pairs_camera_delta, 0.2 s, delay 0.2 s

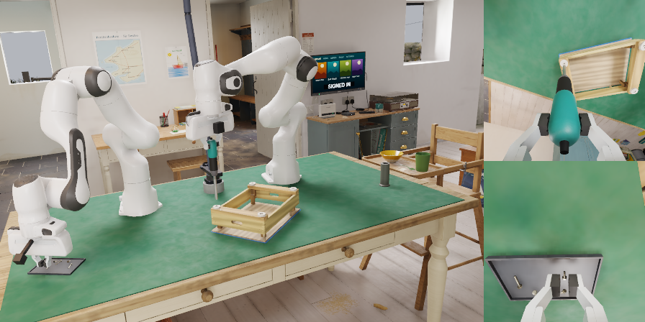R -633 326 1287, 6 96 27, -99 1 17, 10. L -105 -59 1417, 6 96 27, 68 -24 70, 35. Camera 650, -6 -96 -27

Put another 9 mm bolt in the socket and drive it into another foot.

R: position x=+0 y=+5 z=+1 rotation rx=+0.0 ry=-0.3 rz=-0.1 grip=+1 | L: position x=+0 y=-1 z=+0 grip=-10
